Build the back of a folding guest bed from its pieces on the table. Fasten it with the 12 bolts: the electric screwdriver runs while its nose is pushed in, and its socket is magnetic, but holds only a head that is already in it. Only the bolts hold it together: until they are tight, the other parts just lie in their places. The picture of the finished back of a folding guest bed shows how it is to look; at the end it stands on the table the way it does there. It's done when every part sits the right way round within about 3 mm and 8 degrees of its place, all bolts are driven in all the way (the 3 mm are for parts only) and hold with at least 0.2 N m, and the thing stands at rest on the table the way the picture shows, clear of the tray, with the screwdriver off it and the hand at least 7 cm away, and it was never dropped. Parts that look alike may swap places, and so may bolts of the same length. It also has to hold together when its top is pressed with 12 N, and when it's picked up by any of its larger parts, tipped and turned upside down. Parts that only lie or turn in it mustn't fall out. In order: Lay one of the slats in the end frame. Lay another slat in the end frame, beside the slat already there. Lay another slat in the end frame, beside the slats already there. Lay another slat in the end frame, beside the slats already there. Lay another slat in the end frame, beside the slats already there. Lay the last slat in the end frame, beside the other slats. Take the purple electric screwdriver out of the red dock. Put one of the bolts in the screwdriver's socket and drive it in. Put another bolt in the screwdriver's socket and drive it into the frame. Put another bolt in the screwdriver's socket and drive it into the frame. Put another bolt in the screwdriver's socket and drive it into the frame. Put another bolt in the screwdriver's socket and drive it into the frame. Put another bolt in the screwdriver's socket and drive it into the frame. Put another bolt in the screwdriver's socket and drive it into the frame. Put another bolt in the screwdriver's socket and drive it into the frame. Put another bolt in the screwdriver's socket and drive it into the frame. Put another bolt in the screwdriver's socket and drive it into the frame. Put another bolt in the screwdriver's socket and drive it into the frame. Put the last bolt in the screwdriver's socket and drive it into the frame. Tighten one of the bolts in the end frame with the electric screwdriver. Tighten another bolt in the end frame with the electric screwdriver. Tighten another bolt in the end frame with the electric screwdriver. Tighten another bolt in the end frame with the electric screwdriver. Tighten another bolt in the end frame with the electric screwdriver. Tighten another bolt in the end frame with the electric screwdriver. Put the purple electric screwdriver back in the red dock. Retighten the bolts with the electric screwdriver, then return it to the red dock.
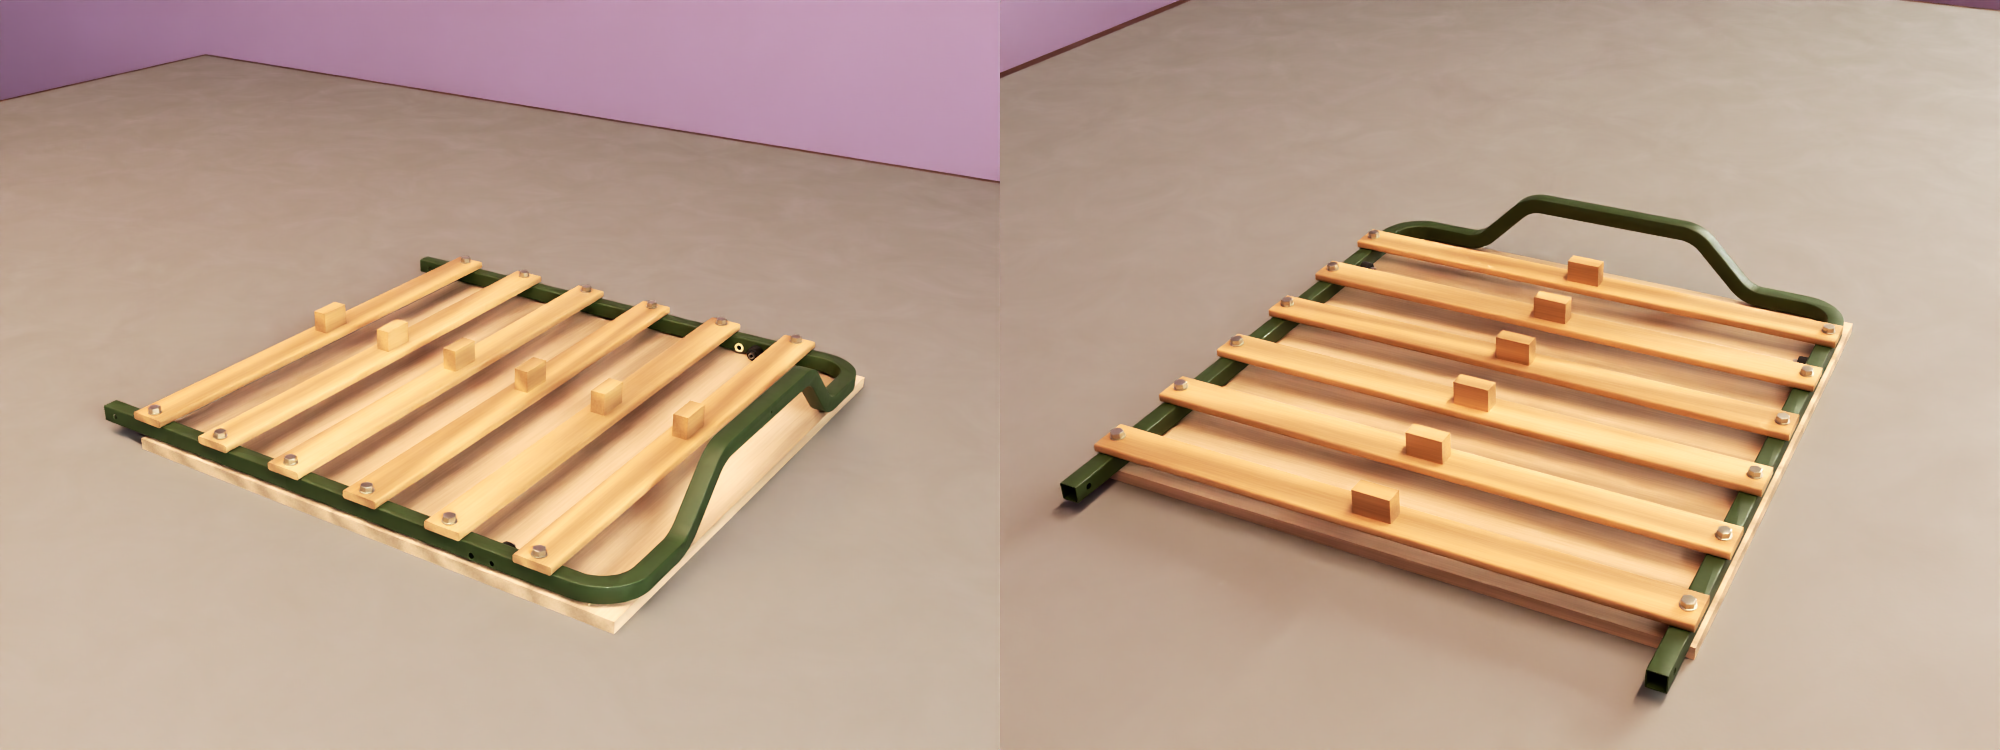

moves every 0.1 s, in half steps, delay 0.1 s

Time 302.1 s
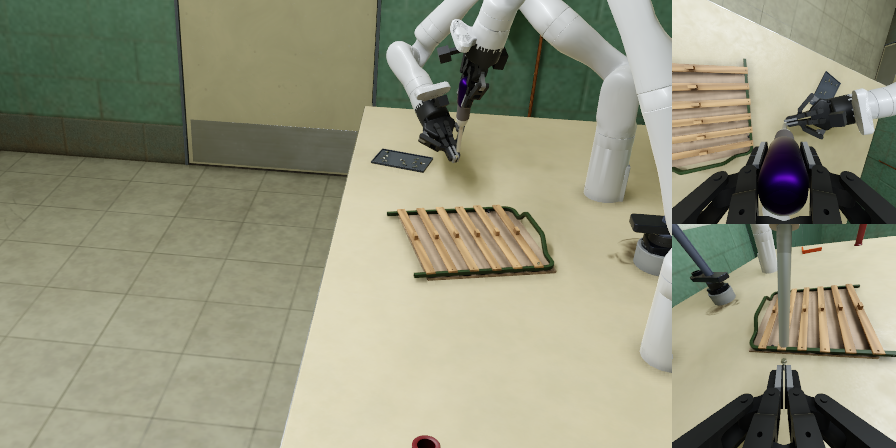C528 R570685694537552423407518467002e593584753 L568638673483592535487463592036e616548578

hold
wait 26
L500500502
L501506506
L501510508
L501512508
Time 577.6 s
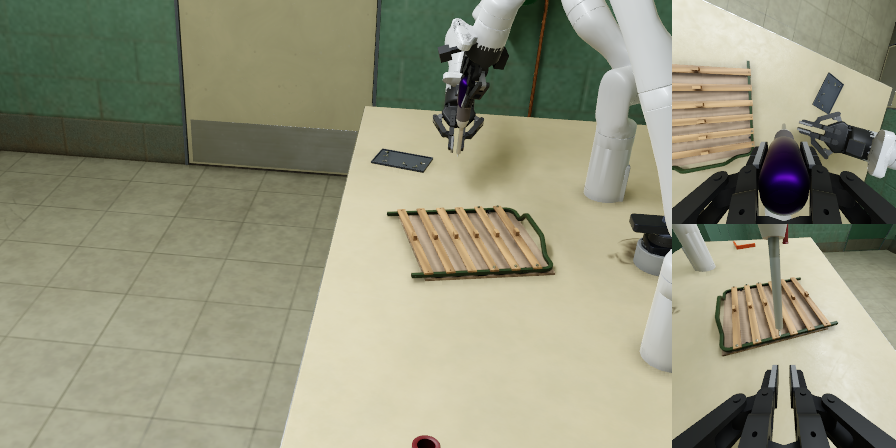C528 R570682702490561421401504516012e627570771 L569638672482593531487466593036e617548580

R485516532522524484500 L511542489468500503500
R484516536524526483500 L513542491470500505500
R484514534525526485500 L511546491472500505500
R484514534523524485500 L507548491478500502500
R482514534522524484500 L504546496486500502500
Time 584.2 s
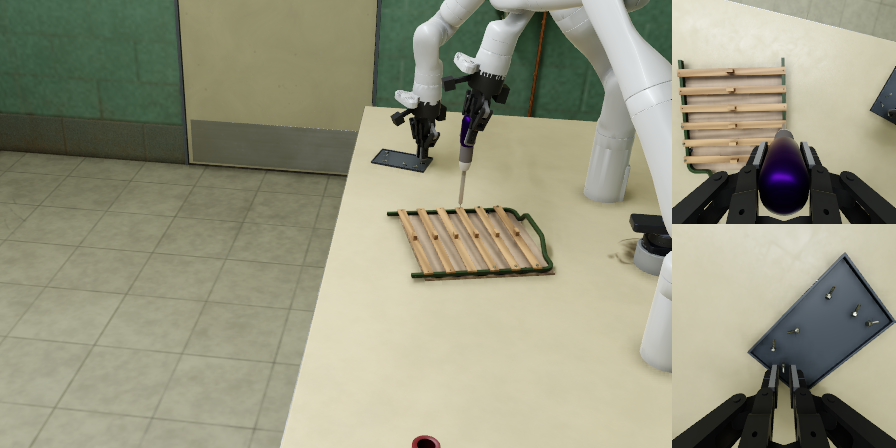C528 R555705740501600500461501592012e599561717 L572660669478598499488499599036e616561600

R500516500
R500512500
R500508498 L500500500
hold
hold
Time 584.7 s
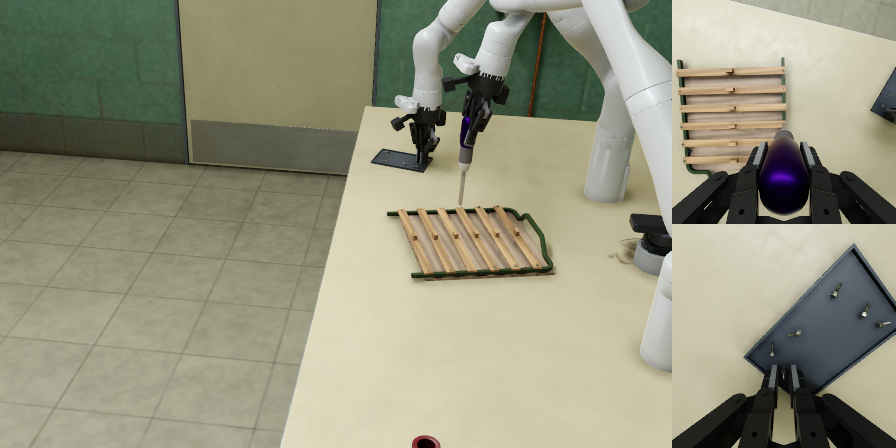C528 R555708740501600500461501592012e597563718 L572660669478598499488499599036e616561601

R500502498500500500496
L500498502
L498498502
L496498500
R498502504
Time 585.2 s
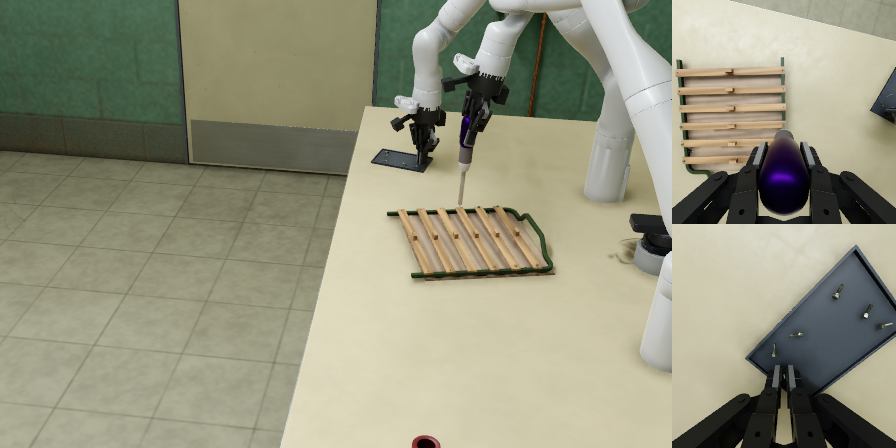C528 R555708739501600500461501592006e597563718 L571660669478598499488499599036e616562601

R493502507 L500498496
R487502511 L504498496
R487502511 L506498499
R489502509 L504498504
L500500502
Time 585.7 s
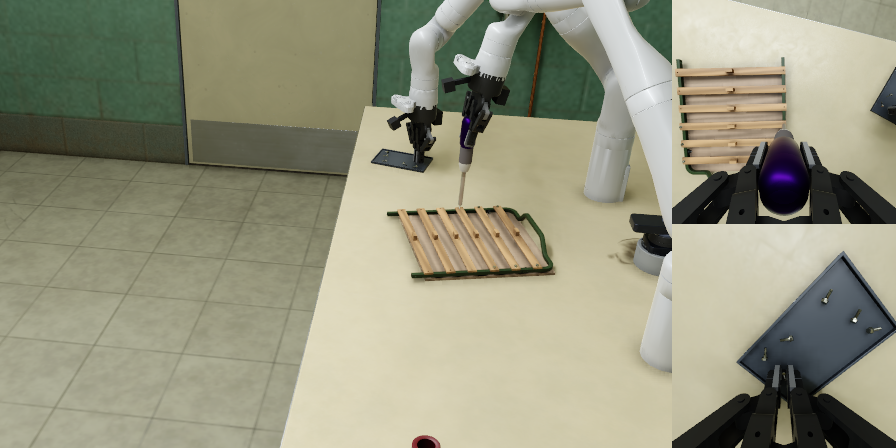C528 R552708742501600500461501592006e596564719 L572660669478598499488498599036e616561600

R498502500
L498500498
hold
hold
hold
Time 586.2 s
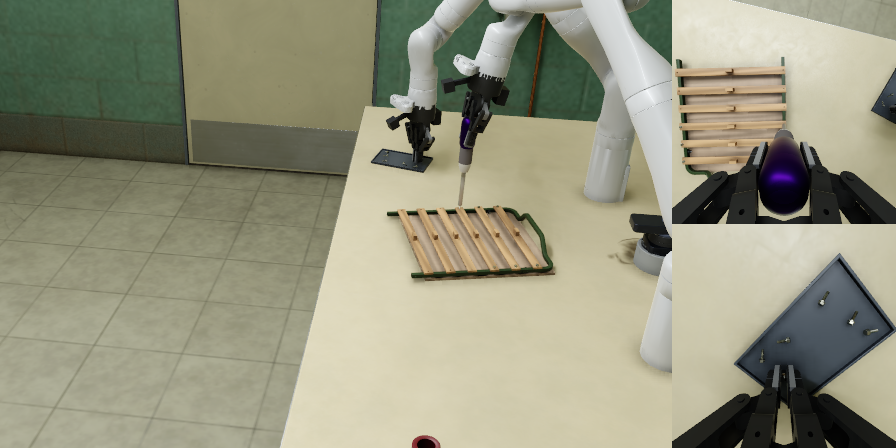C528 R552708742501600500461501592006e595564719 L572661669478598499488499599036e616561601

hold
hold
hold
hold
hold
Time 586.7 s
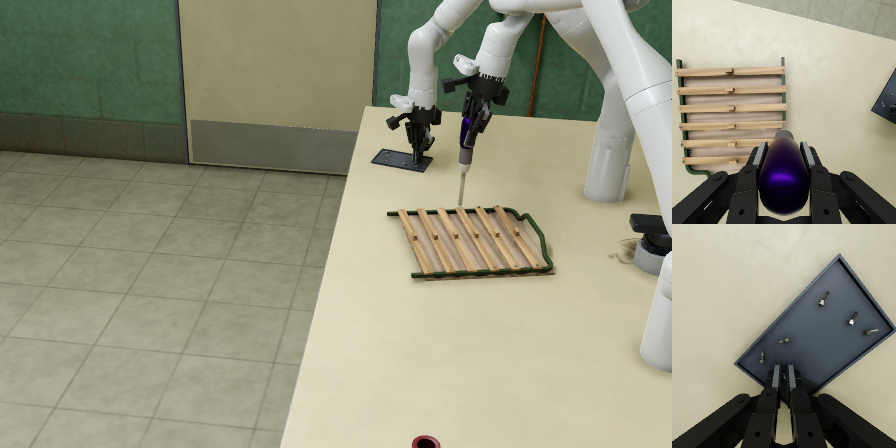C528 R552708742501600500461501592006e595564719 L572660669478598499488499599036e616561601

hold
hold
hold
hold
hold
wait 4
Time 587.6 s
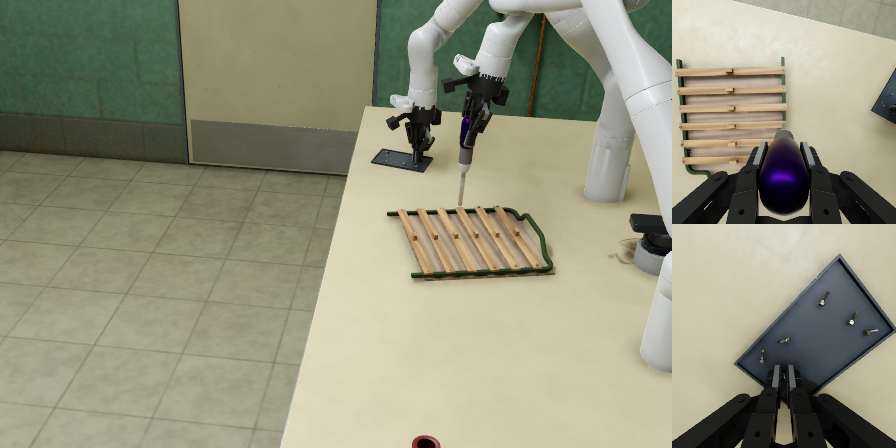C528 R552708742501600500461501592006e595564719 L572660669478598499488499599036e616561601

hold
hold
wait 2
R500502500500500500505 L498498500
L498500500
L498502500
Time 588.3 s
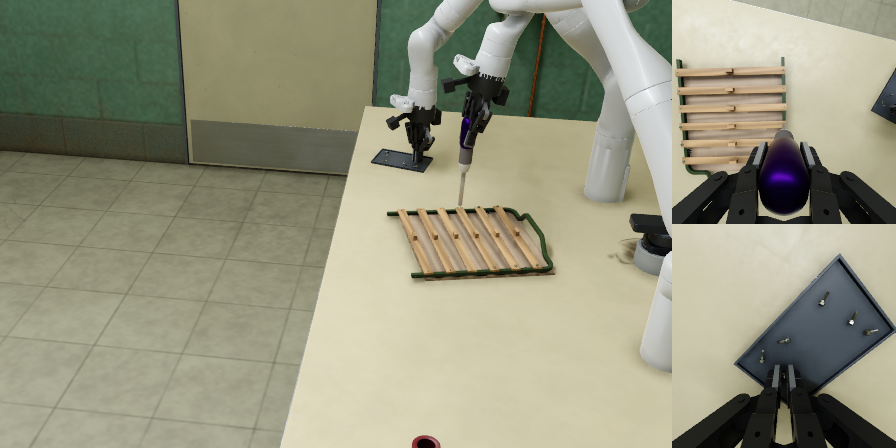C528 R552708742501600500461501592006e595564719 L572660669478598499488499599036e616562601

L500504500
R498492500
R500478500e511488491
R502464502 L502500500
R511452505500500500503
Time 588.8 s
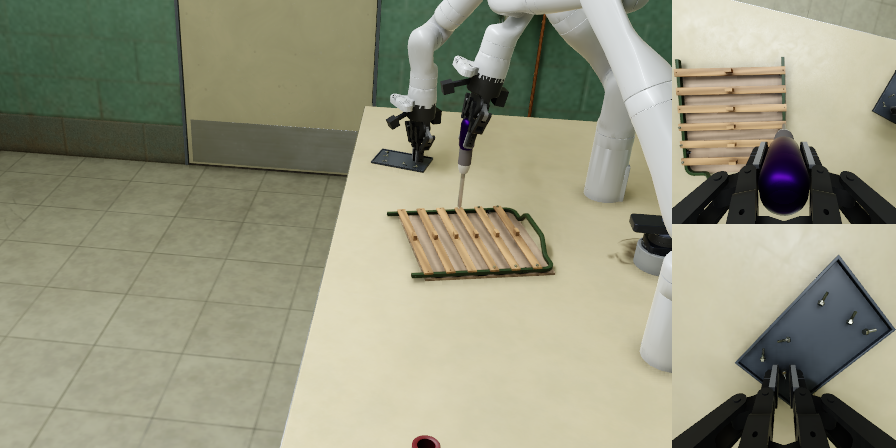C528 R552706742501600500461500592011e596563718 L571661669478598499488499599036e616562601

R515456508500500500503
R515482506500500500503
R512512503500500500495
R506526501
R500526500
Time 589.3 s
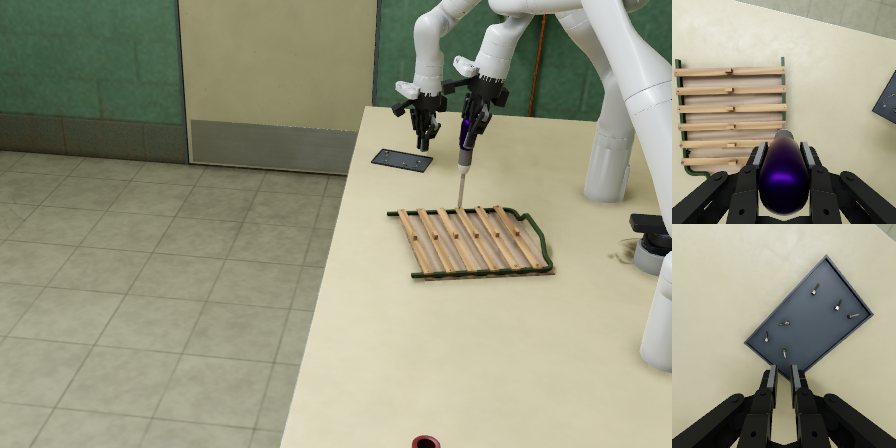C528 R555700743501600500461500592015e601559718 L571661669478597499488499599036e616562601

R500516500
hold
hold
hold
hold
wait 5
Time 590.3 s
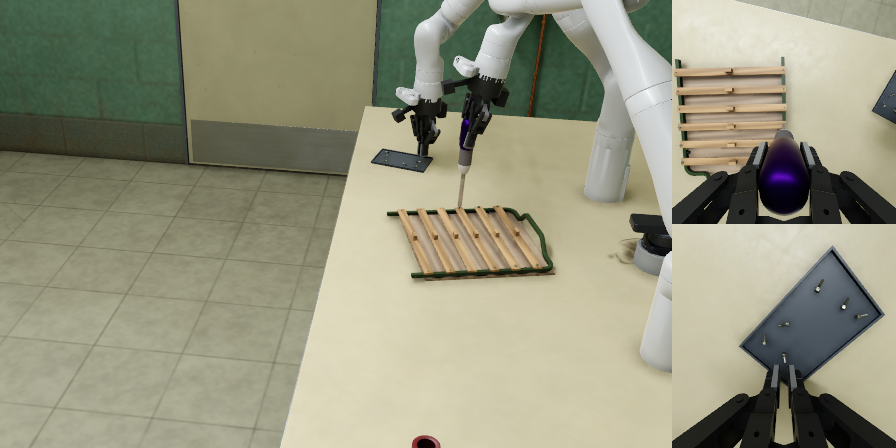C528 R555703743500600500461500592008e600560719 L571661669478597499488499599036e616562601

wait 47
R500504500500496500500
R500508502500490500500 L502500502
R502512504500488498500
R500512504500488500500 L506500501
R500512502500490500500 L502500500
R500514500 L498498498
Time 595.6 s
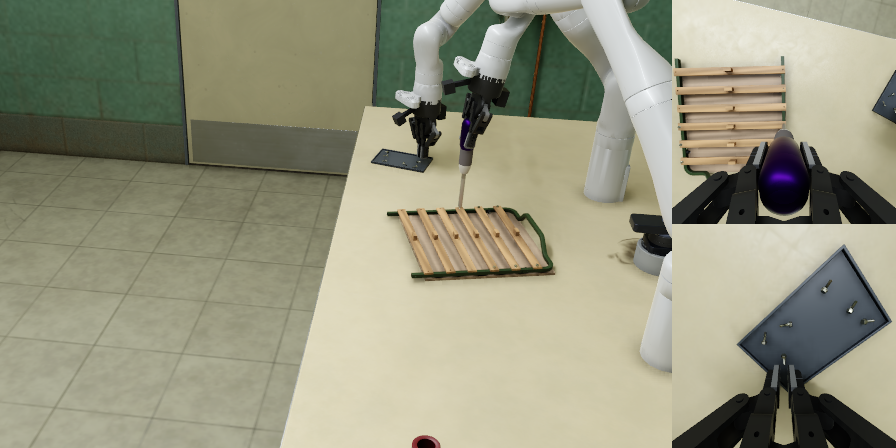C528 R555705744501600500453500589008e599561721 L572661669478597499488498599036e616562601

R500514500
R500512500
R500508500 L500500500
R502508500
hold
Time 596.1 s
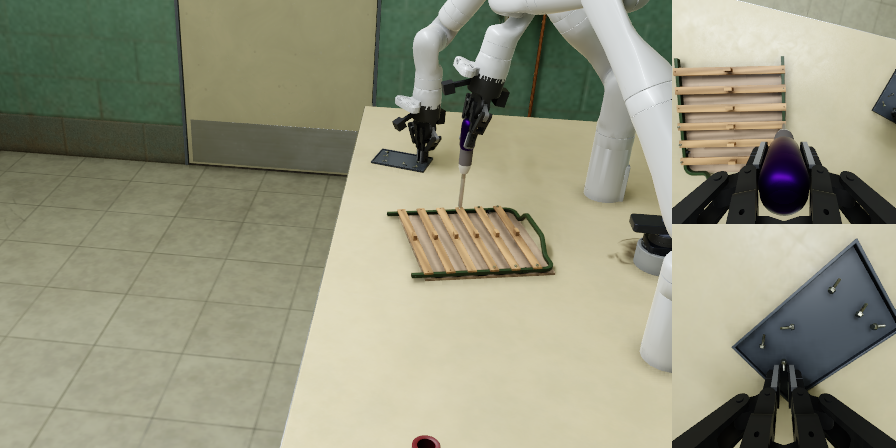C528 R555709744501600500452500587008e597563722 L572661669478598499488498599036e616562601

R502504500
R502504500500500500495
hold
hold
R502504500500500500495
hold
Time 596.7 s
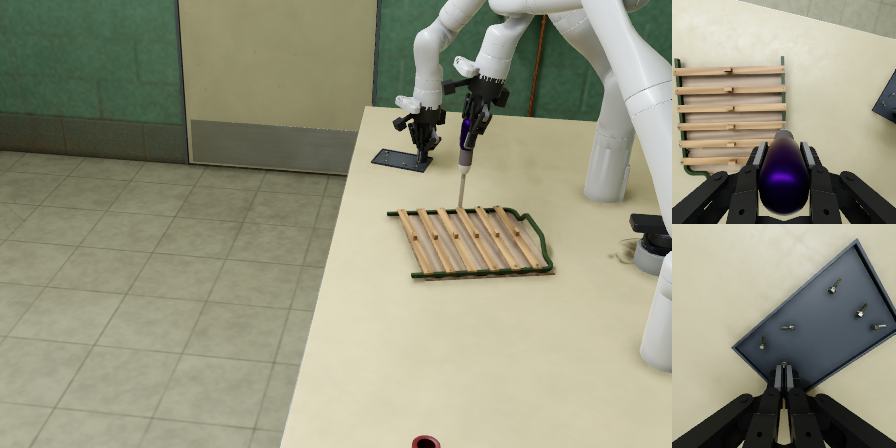C528 R555709744500600500452500587002e597563722 L572661669478598499488498599036e616562601

hold
hold
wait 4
R502504500500500498500
hold
hold
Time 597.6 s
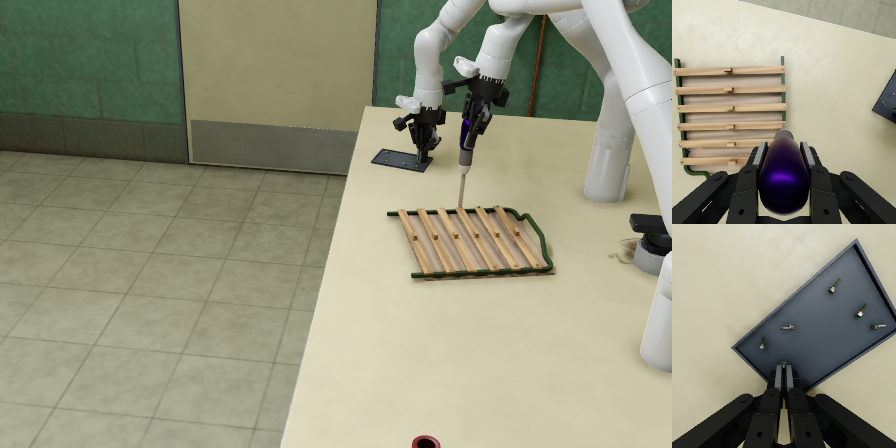C528 R555709744500600500452500587002e597563722 L572661669478598499488498599036e616562601

hold
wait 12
L500504498
L500508498
L502512498
L502512498
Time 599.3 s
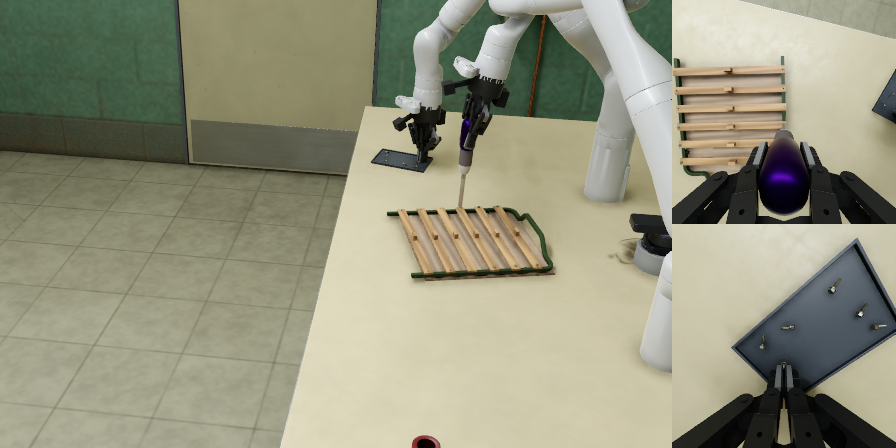C528 R555709744501600500452500587002e597563722 L572662669478598499488498599036e616561601

L502512498
L502512498
hold
hold
hold
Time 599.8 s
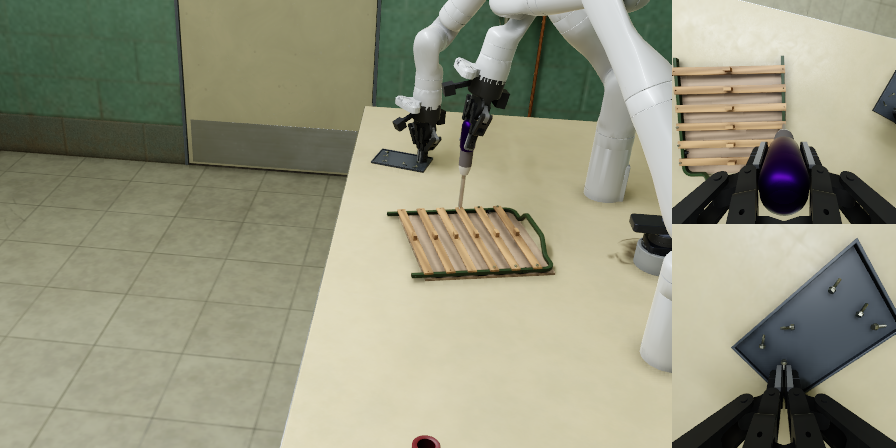C528 R555709744501600500452500587002e597563722 L572662669478597499488498599036e616561601

hold
L502512498
hold
hold
hold
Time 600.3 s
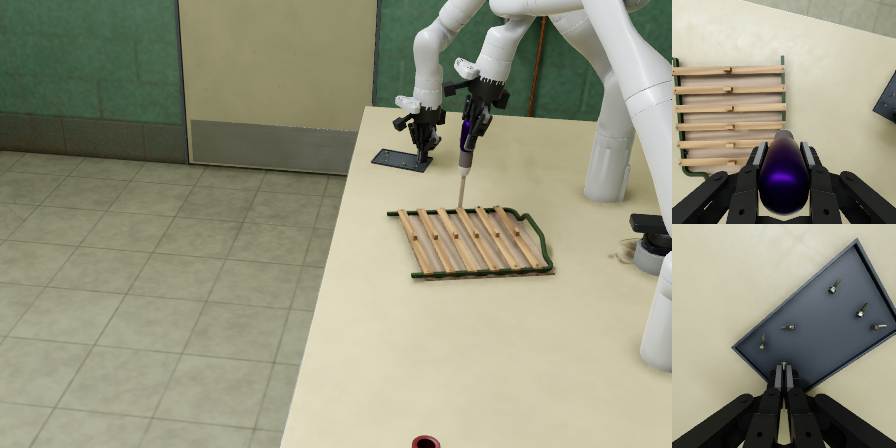C528 R555709744501600500452500587002e597563722 L572662669478597499488498599036e616561601

hold
hold
L502512498
hold
hold
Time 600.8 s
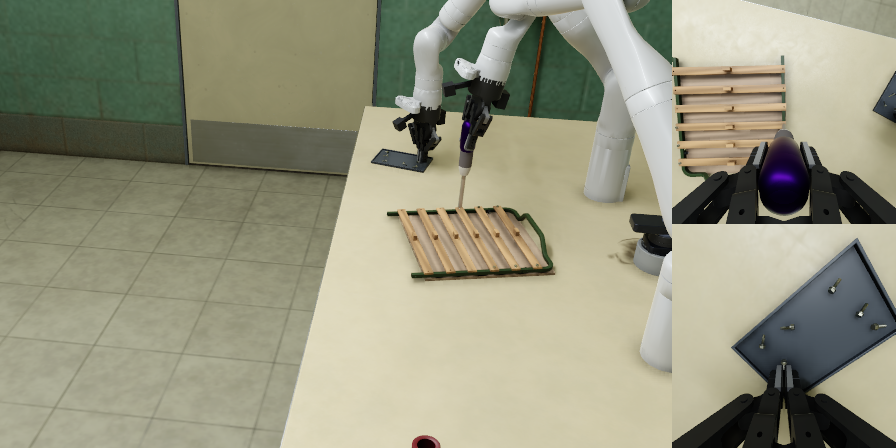C528 R555709744501600500452500587002e597563722 L572663669477597499488498599036e616561601

hold
hold
hold
hold
hold
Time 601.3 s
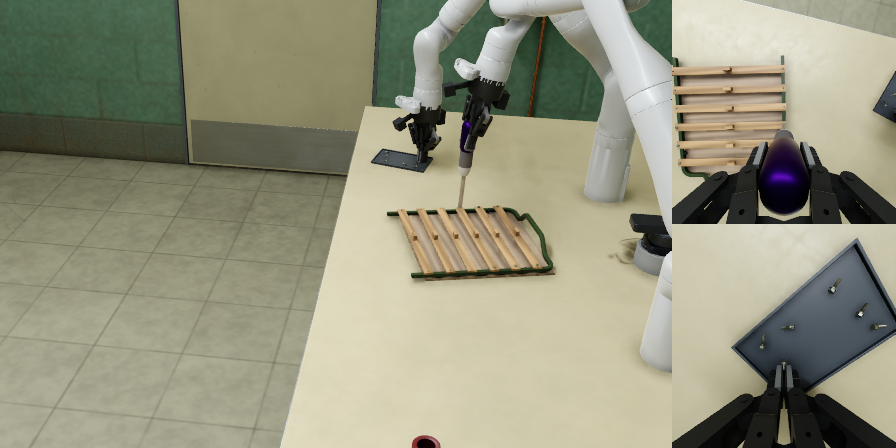C528 R555709744501600500452500587002e597563722 L572663669477597499488498599036e616561601

L500512498
hold
hold
L502512496
hold
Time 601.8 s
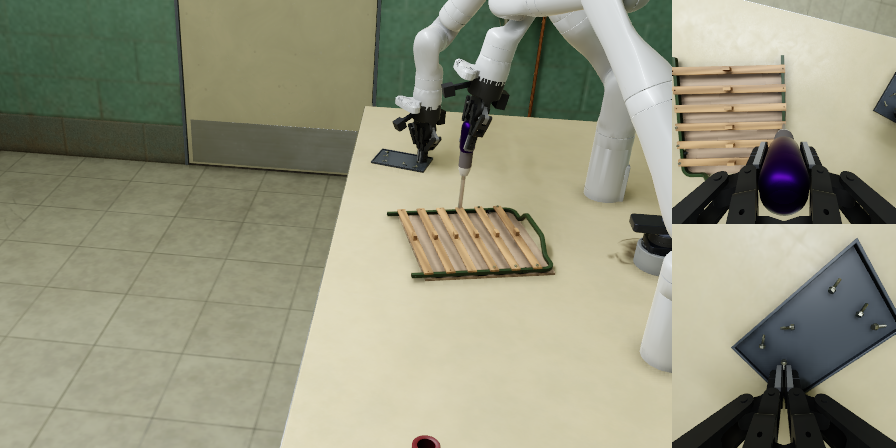C528 R555709744501600500452500587002e597563722 L572663669478597499488498599036e616562601

hold
L500512498
hold
hold
hold
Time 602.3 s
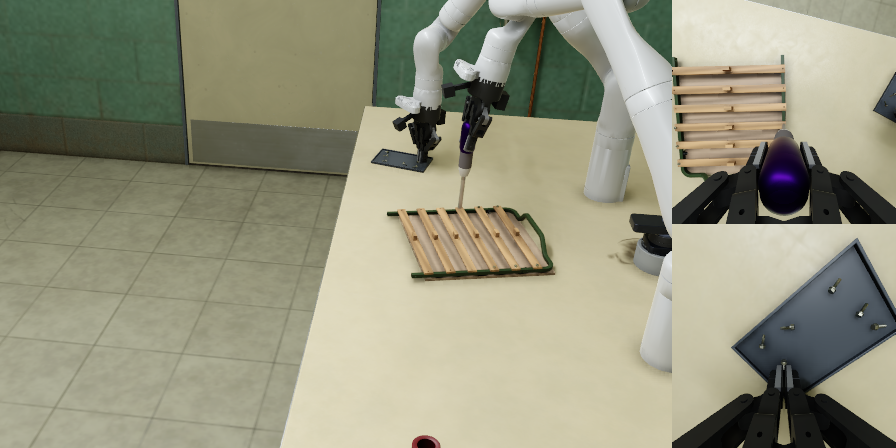C528 R555709744501600500452500587002e597563722 L572663669478597499488498599036e616562601

L502512498
hold
hold
L502512496
hold
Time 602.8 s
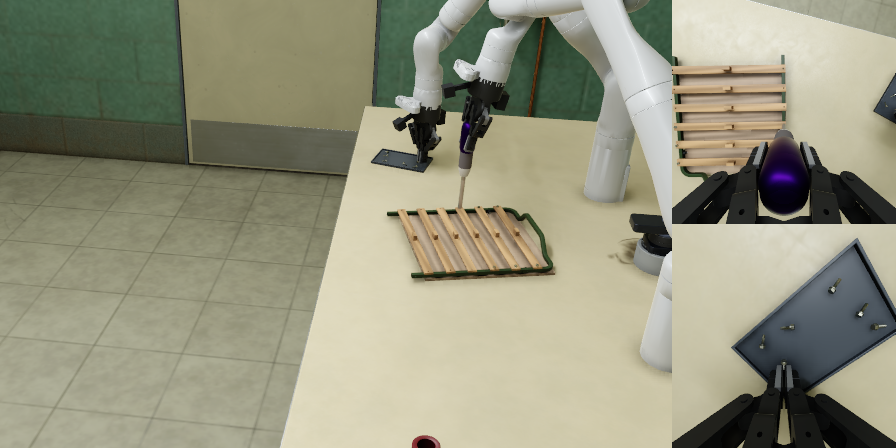C528 R555709744501600500452500587002e597563722 L572663669478597499487498599036e616562601

hold
L500508498
L500504500
L500500500
L500500500
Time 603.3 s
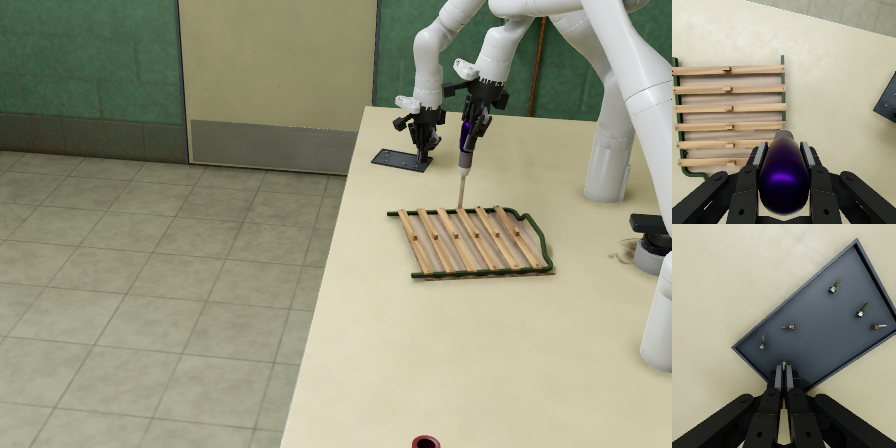C528 R555709744501600500452500587002e597563722 L572663669478598499488498599036e616562601

hold
L500502500
hold
hold
hold
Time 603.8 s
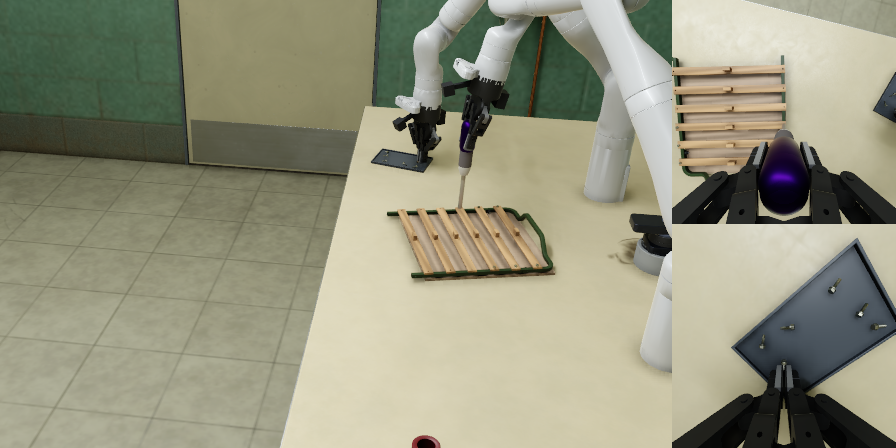C528 R555709744501600500452500587002e597563722 L572663669478598499488498599036e616562601

hold
hold
hold
hold
hold
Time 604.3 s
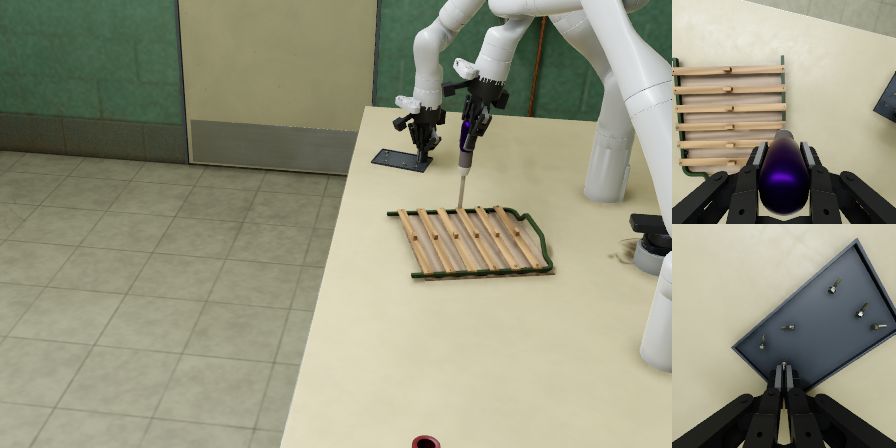C528 R555709744501600500452500587002e597563722 L572663669478598499488498599036e616562601

hold
hold
hold
hold
hold
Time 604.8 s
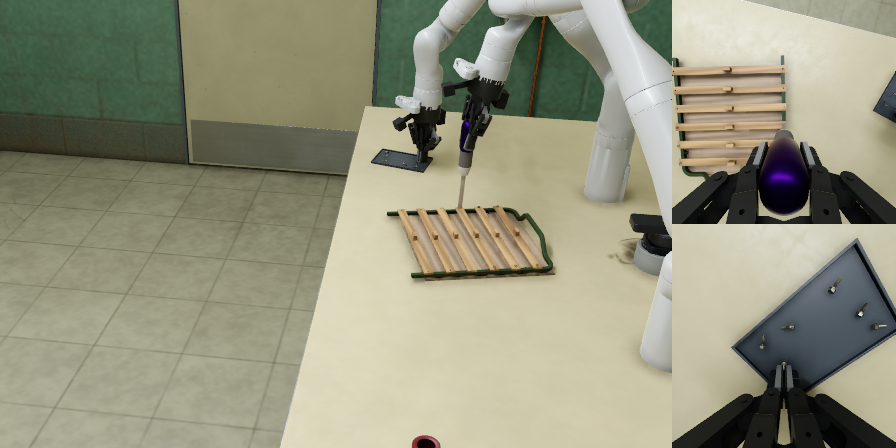C528 R555709744501600500452500588002e597563722 L572663669478598499488498599036e616562601

hold
hold
R502502500
R502488498
R502472496 L500502500500500500500
